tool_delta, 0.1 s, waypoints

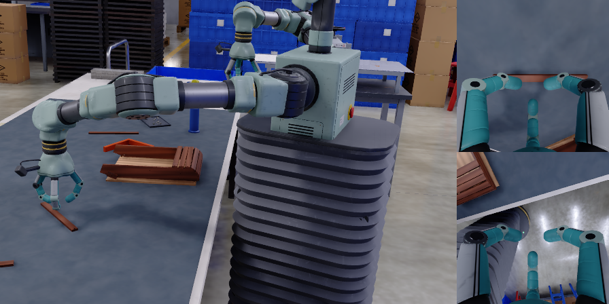R 62 383 1856, -1 100 0, 77 0 64, 40, tips 0 -28 133, 24 14 132, -25 14 133. L -420 608 1258, 1 100 0, -95 1 33, 39, tips 0 28 132, 25 -14 133, -24 -14 133. Base. Camera 652, 2 33 94, 100 -5 0

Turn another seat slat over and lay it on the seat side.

R500500500500499500499t500500500i500500500m500500500 L509498533500500500502t500500499i500500500m500500500 B500500499
